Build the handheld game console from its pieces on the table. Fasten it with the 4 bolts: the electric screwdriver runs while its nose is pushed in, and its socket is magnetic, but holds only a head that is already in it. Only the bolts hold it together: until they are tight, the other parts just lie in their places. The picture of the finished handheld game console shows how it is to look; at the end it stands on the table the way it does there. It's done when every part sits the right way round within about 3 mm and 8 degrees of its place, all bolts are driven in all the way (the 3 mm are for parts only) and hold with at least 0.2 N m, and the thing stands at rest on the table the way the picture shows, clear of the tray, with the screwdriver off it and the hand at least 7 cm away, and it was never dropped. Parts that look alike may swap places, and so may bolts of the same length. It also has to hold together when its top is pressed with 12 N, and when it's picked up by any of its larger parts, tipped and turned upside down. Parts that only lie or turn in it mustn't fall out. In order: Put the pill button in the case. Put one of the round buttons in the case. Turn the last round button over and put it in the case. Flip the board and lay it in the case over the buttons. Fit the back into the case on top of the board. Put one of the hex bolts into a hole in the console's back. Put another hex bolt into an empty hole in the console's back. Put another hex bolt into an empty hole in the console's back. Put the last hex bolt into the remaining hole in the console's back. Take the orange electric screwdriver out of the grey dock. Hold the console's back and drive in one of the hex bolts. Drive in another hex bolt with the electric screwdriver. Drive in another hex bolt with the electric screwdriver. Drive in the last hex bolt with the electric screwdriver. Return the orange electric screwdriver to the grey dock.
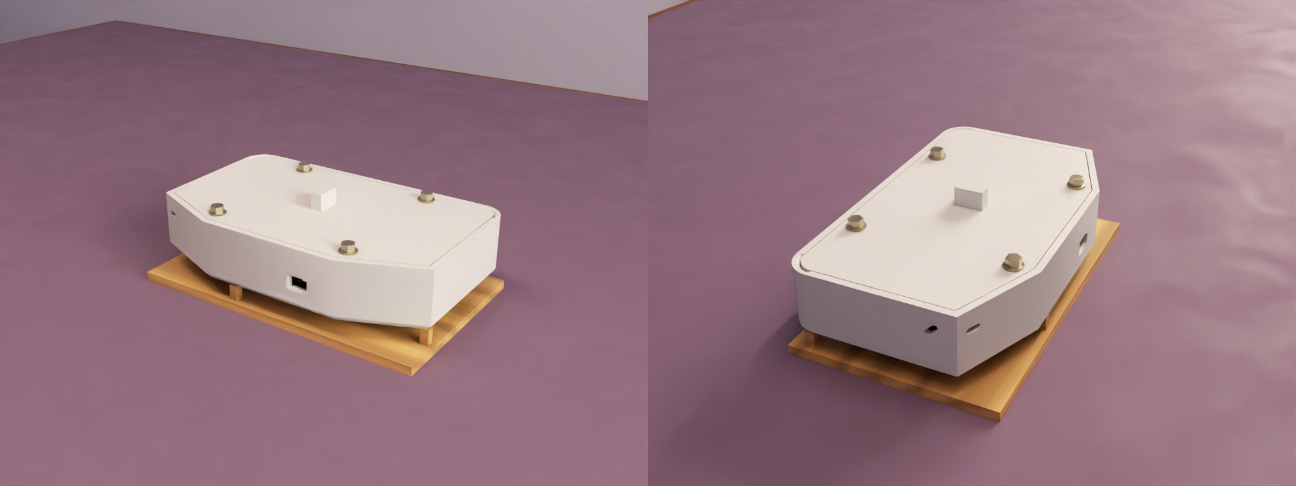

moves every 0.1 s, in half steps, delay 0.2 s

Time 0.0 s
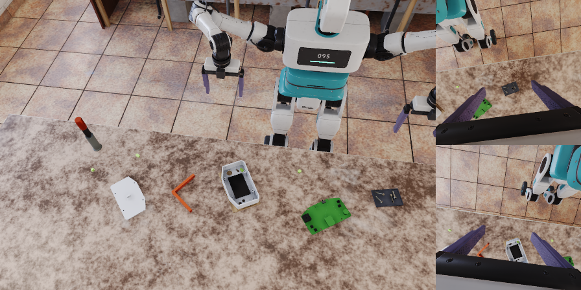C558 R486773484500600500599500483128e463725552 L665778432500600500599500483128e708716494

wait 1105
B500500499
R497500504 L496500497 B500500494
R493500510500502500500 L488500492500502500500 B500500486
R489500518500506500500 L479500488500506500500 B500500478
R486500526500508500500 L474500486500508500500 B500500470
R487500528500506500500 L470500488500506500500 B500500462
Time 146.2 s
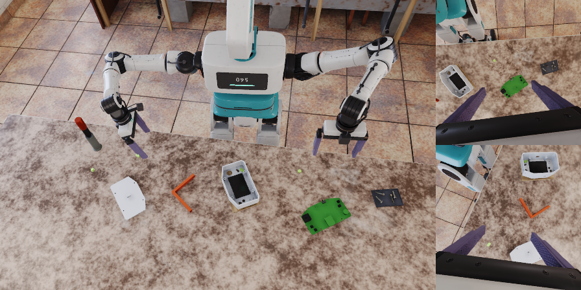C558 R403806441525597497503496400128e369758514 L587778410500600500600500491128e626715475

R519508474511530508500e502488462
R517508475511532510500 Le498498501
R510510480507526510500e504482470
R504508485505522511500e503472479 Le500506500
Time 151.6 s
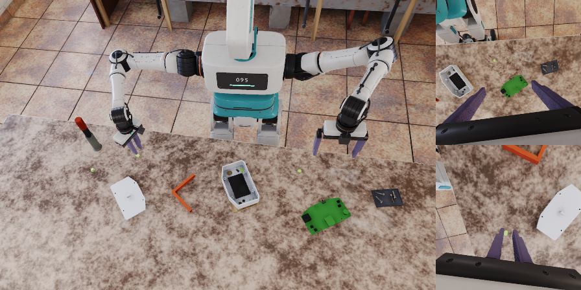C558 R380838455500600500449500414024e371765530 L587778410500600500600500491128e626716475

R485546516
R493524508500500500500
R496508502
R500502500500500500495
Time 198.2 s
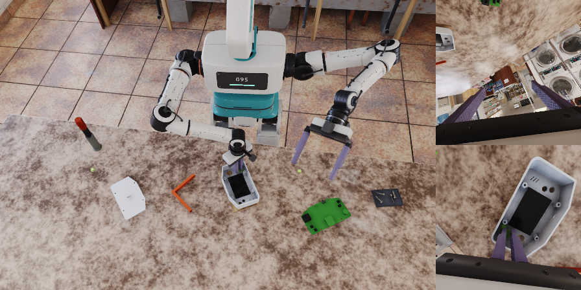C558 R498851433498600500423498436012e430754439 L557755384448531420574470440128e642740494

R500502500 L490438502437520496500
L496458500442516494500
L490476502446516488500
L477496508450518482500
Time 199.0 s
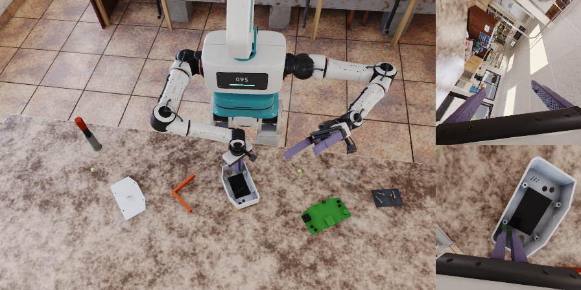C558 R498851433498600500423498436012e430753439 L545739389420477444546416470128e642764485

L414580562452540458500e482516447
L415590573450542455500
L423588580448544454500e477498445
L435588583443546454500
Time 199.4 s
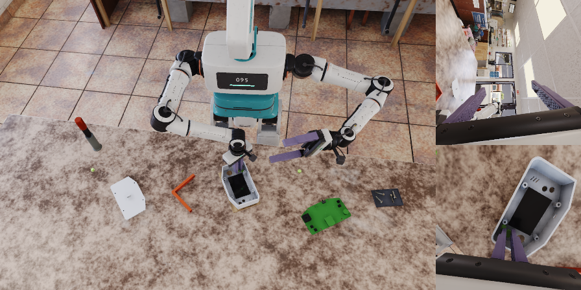C558 R498851433498600500423498436012e430754439 L527755401404487476515401496128e638769474

L448584582436548453500e473484446
L467582575434550453500
L484578565435550455500e474470453
L501578550439548454500
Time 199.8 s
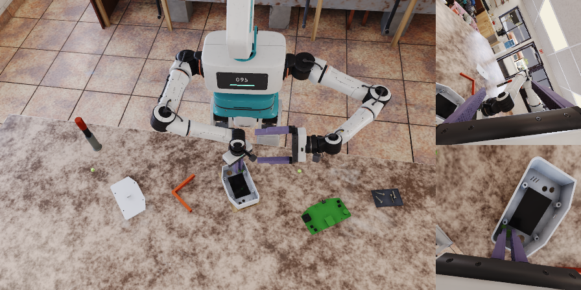C558 R498851433498600500423498436012e430754439 L514774419402519511487410542128e633766463

L521574535440546453500e476464463
L537570518447544452500
L553564504453540451500e478462473
L565558492459536451500
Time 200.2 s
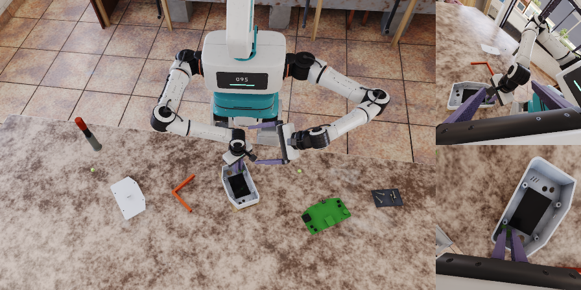C558 R498851433498600500423498436012e430754439 L516791429424560524484446583128e627759454

L573550481465530452500e483464483
L579540474469524453500
L577524471474518455500
L573514473481514458500e487470491
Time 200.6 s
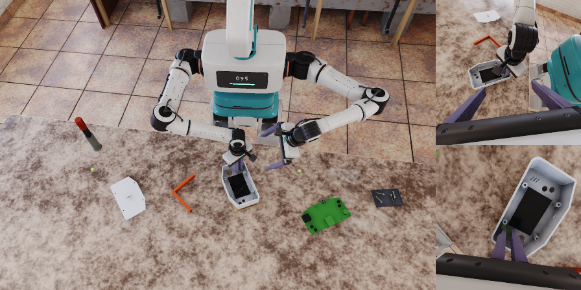C558 R498851433498600500423498436012e430754439 L531803426457589517494478597128e624751451

L565508474483510464500
L557502476486506469500
L546498481489506476500
L535496486492504482500
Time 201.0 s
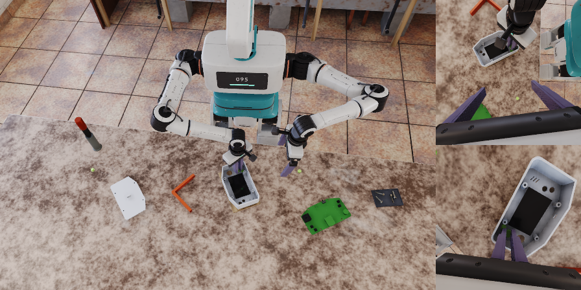C558 R498851433498600500423498436012e430754439 L547806420487599506500494600128e622746450

L524496489494502487500
L513498494497502493500
hold
hold
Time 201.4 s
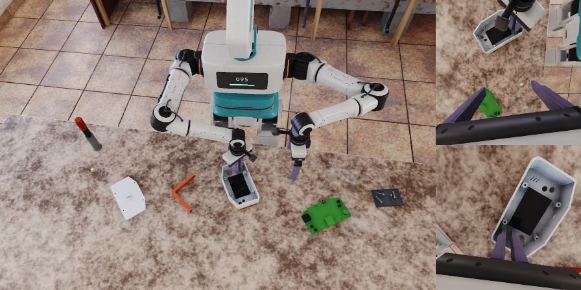C558 R498851433498600500423498436012e430754439 L554805416499600500502500600128e621745449

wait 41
R500500500500500500514
R500500500500500500505
hold
hold
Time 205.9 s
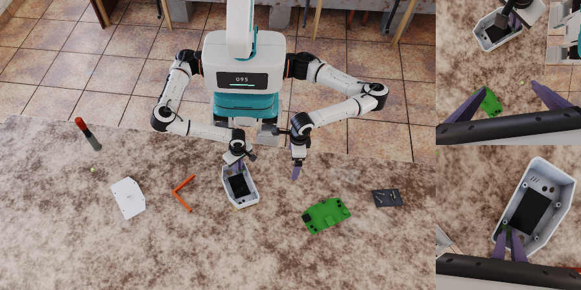C558 R498851433498600500423498436012e430754439 L554805416499600500502500600128e621745449

L500500500500500500488
R500496500 L502502504
R500488500 L506506508500500500460
R500472500 L515518517500502500460e514502516
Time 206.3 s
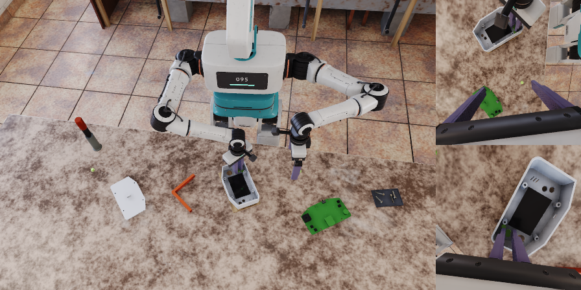C558 R498851433498600500423498436017e430754439 L554805417499600500502500600128e622745449

R498456501 L522534527500506500460
R488444497 L524550533500506500460
R473440495 L522566534502506499460
R450444492 L523574531502508499460
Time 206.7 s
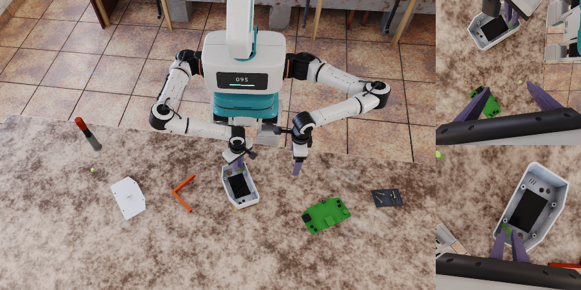C558 R497844433498600499423498436017e427749440 L558811421499600499505501600081e626748454

R427450490 L522576529500508500473
R413458488 L521578530500506500500
R406466487502500499500e417480550 L519578526500506500500
R403472486 L516578521500506500500
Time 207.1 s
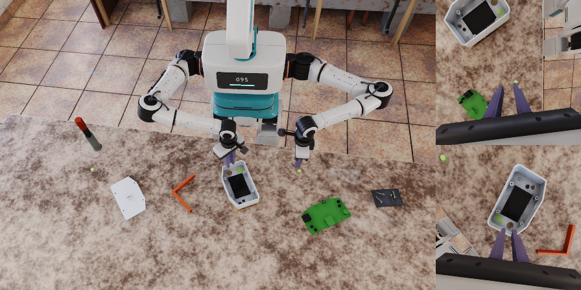C558 R485831431498600499423498436017e412743447 L563828428500600500510500599026e631755460

R402476484 L514576520500506500500e507520510
R400478485 L511562515500506500500
R401480486 L506540508
R401480486 L504520503
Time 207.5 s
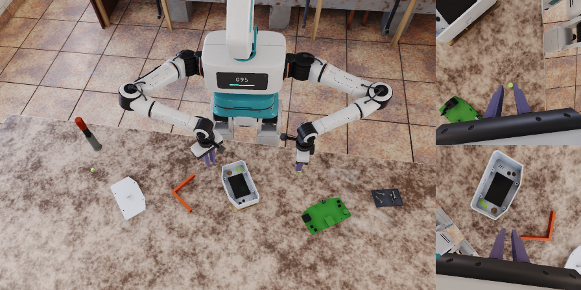C558 R463825428500600500423500436017e394741460 L566845433500600500515500599026e633760462

R401482486
R401484486500502500500e456504562
R399484487 L500500500
R399486487
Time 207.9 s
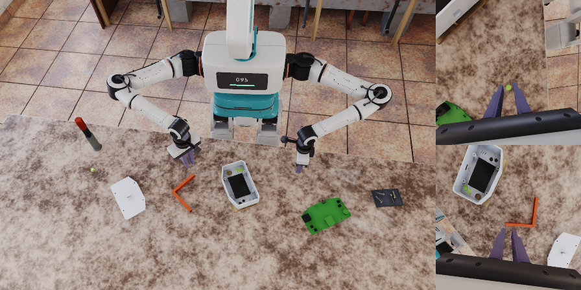C558 R441821425500600500423500436017e382743475 L567849433500600500516500599026e633761462

R398488486
R401492486
R406498487
R424504489
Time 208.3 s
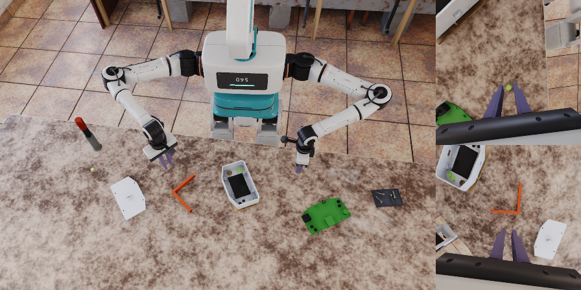C558 R418818422500600500422500437017e376746486 L567849433500600500516500599026e633761462

R450504492e495500513
R474502497
hold
hold
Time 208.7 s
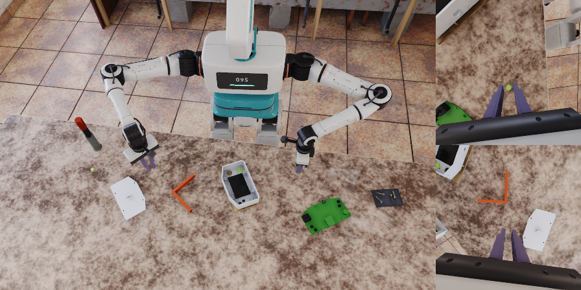C558 R404818420500600500422500437017e374747490 L567849433500600500516500599026e633761462

R499500498
hold
R500500500
hold
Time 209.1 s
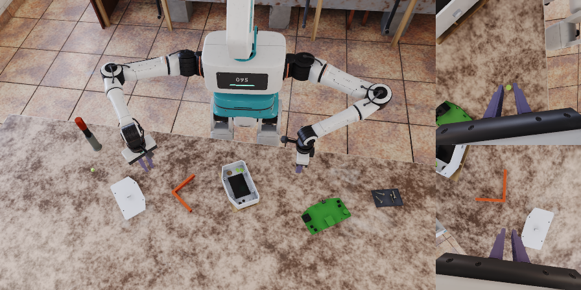C558 R403818420500600500422500437017e374747490 L567849433500600500516500599026e633761462

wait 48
L500502500
L500506500
L500512500
L500518500499500498500
L500522500
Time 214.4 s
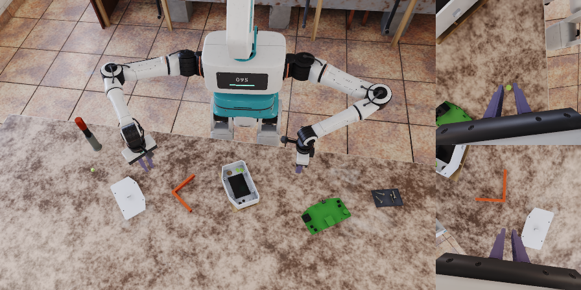C558 R403818420500600500422500437017e374747490 L567850433500600500516500599026e633761462

L499520498
L499514498
L500508500
hold
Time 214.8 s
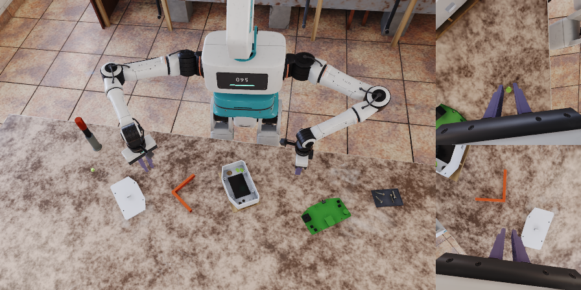C558 R403818420500600500422500437017e374747490 L567854433501600500516500599026e632763461

hold
L500500500
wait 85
L500500500500500500474
hold
hold
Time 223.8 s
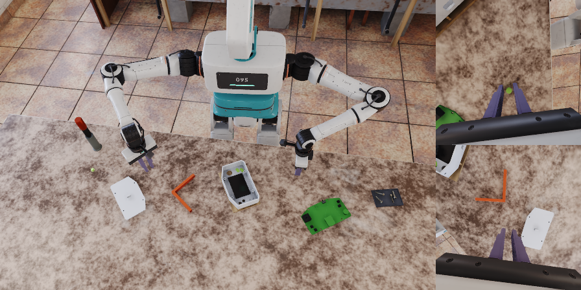C558 R403818420500600500422500437017e374747490 L567855433501600500516500599026e632763461

hold
hold
R492498502500498500500 L500496500
R478496506500498500505 L500488500500502500500
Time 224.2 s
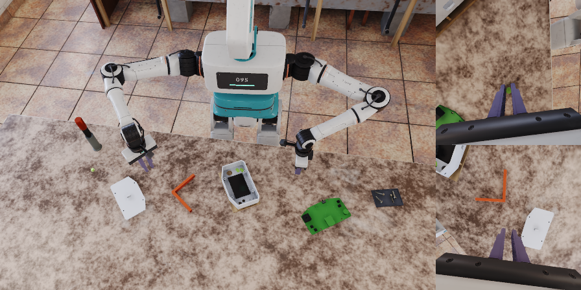C558 R403818420500600500422500437017e374747490 L567855433501600500516500599015e632763461

R457494511500498500500 L496468497500506500500
R432496516500496500504 L491448495500512500500
R416506519500494500500 L476436487500520500500
R409516522500494500500 L461432478500530500500e474470463
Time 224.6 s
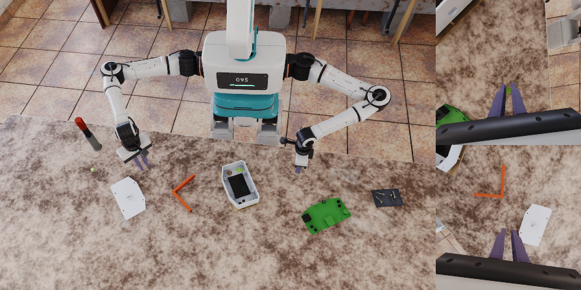C558 R394817422500600500424500435020e372749495 L566848433500600500521500598015e632761461

R405522524500494500500 L445438468502534499500
R405528524500494500500 L432448463502536499500
R407532523501494502500 L425460458500536500500
R406530522501494502500 L421468453498536501500
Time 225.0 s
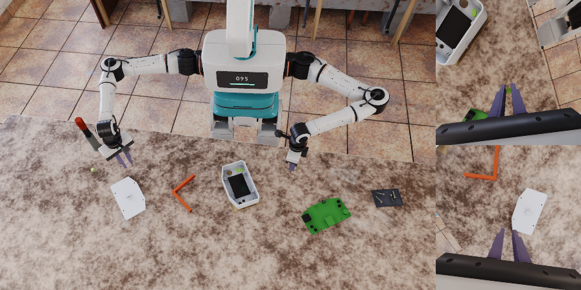C558 R374822428501600500427501431021e370752503 L554834426501600500544499590015e624755450

R408532521500494500505 L420478451500536500500e425484442
R411534522500494500500e500510504 L415484451500536500500
R411538522501494502500 L414488452498534501500
R413538521499494503500 L414494452498534501500
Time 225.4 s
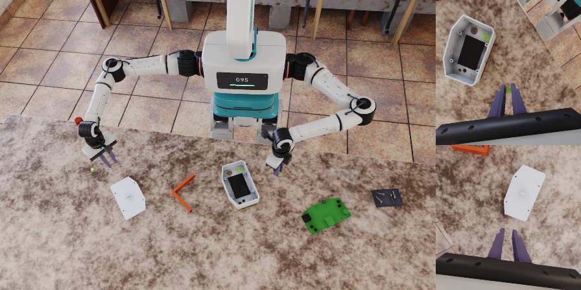C558 R353830433501600501430502428021e370755505 L536829416501600501568498574015e607752437

R415546522499494503500 L415504451499536503500
R414548520499494503500 L415508451499536503500
R423550518500494500500 L419518454498536501500
R432554516500496500500 L422526455498536501500
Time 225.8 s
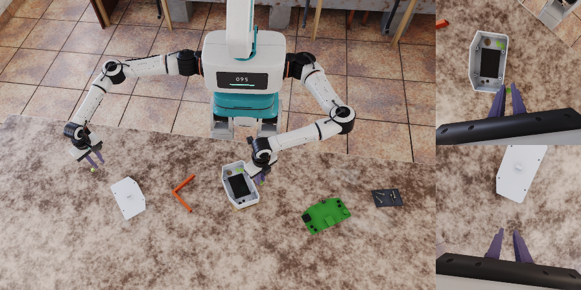C558 R334839438500600501434501425026e371756501 L517829405501600501585499553015e587752428

R450546510499496503503 L434538462498532501500
R468532506 L448548469496528502500
R484516503 L468546479496518502500
L486536489498510501500
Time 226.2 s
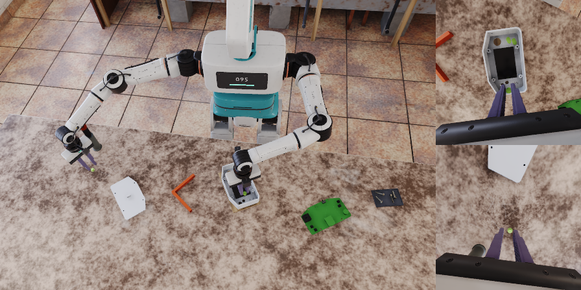C558 R323849440501600500436501423026e373761492 L502836397501600500596499530015e570758426

R500500500500500500494 L496524495
L500514500
hold
R500500500501500502504
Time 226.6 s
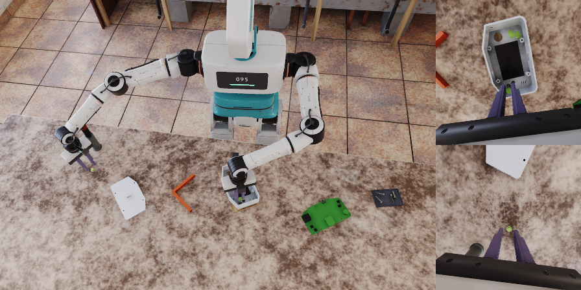C558 R322850441500600500436500423029e373762491 L499842396501600500597499525015e567761426

hold
R500500500500500500500
hold
hold
hold
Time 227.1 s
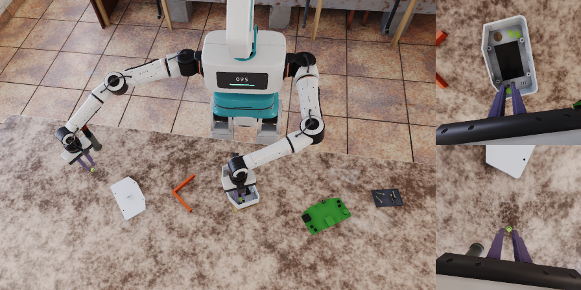C558 R322850440500600501436500423023e373761491 L500842396501600500597500525015e567761426

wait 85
L500506500
L499514498
L501522497501500502500
L501528497
L501526497
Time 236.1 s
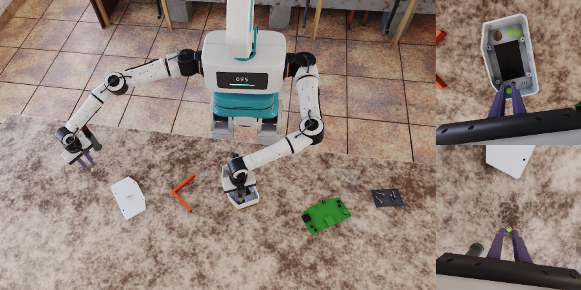C558 R322850441500600501436500423023e373761491 L499845395500600500597500525015e567763426

L498518496
L499510498
L500508500
L500506500
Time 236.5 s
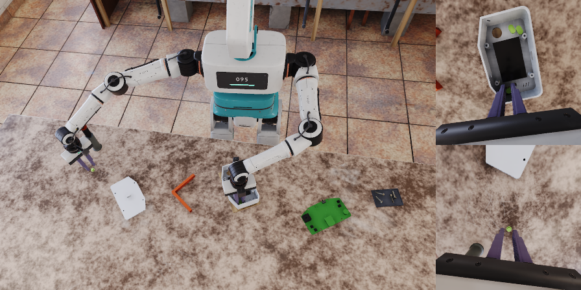C558 R322850440500600501436500423023e373761491 L499849395500600500597500525015e566765426

L500506500
L500506500
L500506500
L500506500
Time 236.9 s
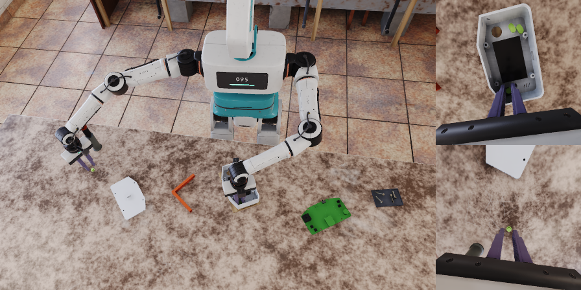C558 R322850441500600501436500423023e373761491 L499850395500600500597500525015e566766426

L500504500
hold
hold
hold
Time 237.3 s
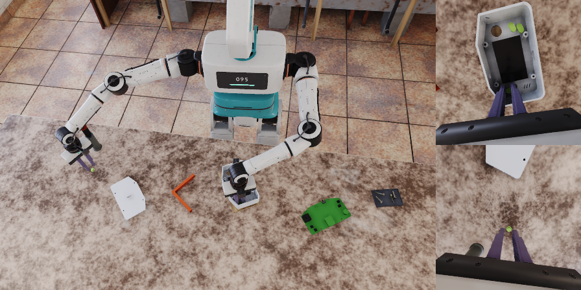C558 R322850441500600501436500423023e373761491 L499851395500600500597500525015e566766426

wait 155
L500500500500500500514
L500500500500500500504
hold
R500504500 L500492500
R501510497 L500480500
R501516497 L502462499
R500522496 L502450499503500501500
R499520498 L498442501506502508500
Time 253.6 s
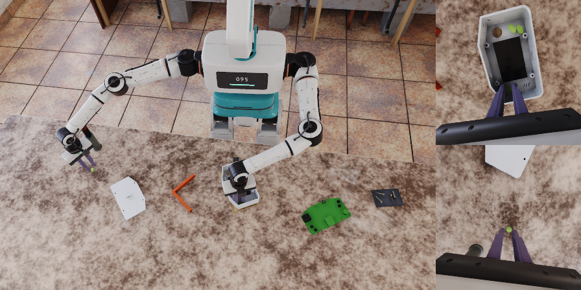C558 R322852440500600501436500423023e373762490 L500847395500600500597500525019e567764426

R500516500 L496442502510502517503
R500510500 L496444497514502525500
R501504497 L496446497518502529505
L496446495519504531500
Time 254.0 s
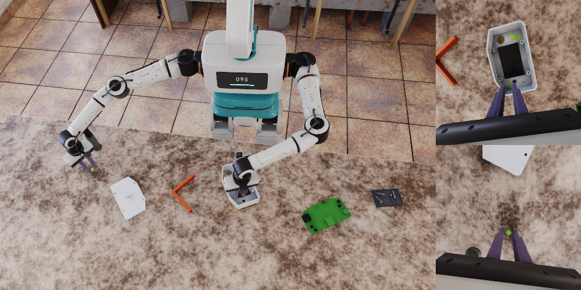C558 R322855440500600501436500423023e374765488 L499834395488599507596510525022e573760426

L497446493517504532500
R498500501 L498444492517502532500
L499444489517502532500
L499444489517504532500
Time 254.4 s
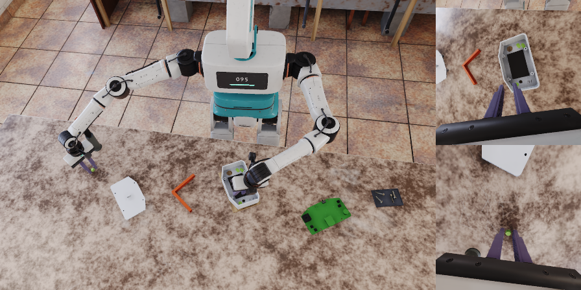C558 R322855440500600501436500423023e374765488 L498821393465591520592530525024e581762427

L499444489517504532505
L499442489518502534500
L501442488518502534500
L500442487517502532500
